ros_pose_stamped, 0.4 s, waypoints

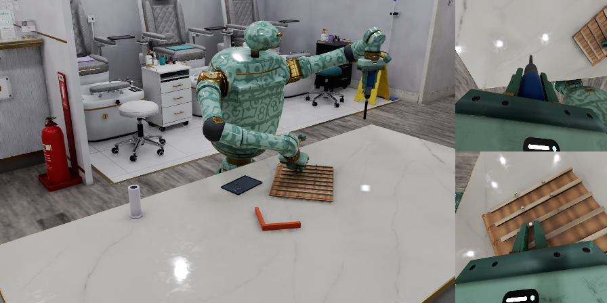R 441 -29 31, -26 60 -75, 91 41 2, 13. L 465 359 332, 0 0 -100, -33 -94 0, 34. Base. Camera 1646 -1312 816, -74 56 -38, 60 80 0
right_pose: {position: {x: 0.4406, y: -0.0286, z: 0.0311}, orientation: {x: -0.507, y: -0.787, z: -0.197, w: 0.291}}
right_gripper: {position: 0.0131}
left_pose: {position: {x: 0.4654, y: 0.3591, z: 0.3325}, orientation: {x: 0.985, y: -0.170, z: 0.001, w: 0.002}}
left_gripper: {position: 0.0342}
base: {forward: 0.0000, left: 0.0000, turn_left: 0.000}

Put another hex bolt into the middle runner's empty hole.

right_pose: {position: {x: 0.4399, y: -0.0412, z: 0.0505}, orientation: {x: -0.542, y: -0.770, z: -0.165, w: 0.293}}
left_pose: {position: {x: 0.4652, y: 0.3591, z: 0.3336}, orientation: {x: 0.986, y: -0.170, z: 0.002, w: 0.002}}
left_gripper: {position: 0.0000}
base: {forward: 0.0001, left: 0.0001, turn_left: 0.001}
